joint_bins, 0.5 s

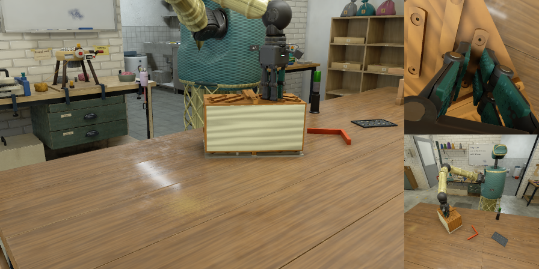R joints 128 51 35 94 -67 -67 -163, 772 -438 191, 0 0 -100, 18 -98 0, 15. Torso joints 621. Base. Camera 1552 -1230 387, -79 54 -29, 56 83 -1

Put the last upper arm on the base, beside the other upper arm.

130 128 128 128 129 127 128 63 128 128 128 128
